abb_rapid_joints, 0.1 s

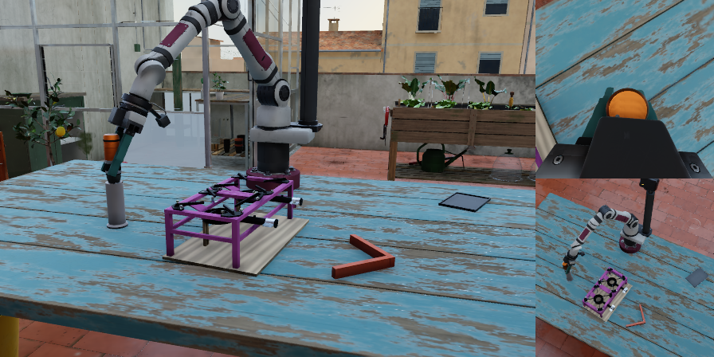R joints 27 36 95 -19 27 13, 470 -263 137, 36 -27 -89, -61 -79 0, 35. Camera 1343 339 364, -94 -25 -24, -26 97 1
MoveAbsJ [27.1,35.8,95.3,-18.6,26.7,13.2], vmax, fine, tool0;
g_MoveTo 34.6;

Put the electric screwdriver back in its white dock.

MoveAbsJ [27.1,36.0,95.4,-18.6,26.3,13.5], vmax, fine, tool0;
g_MoveTo 63.6;
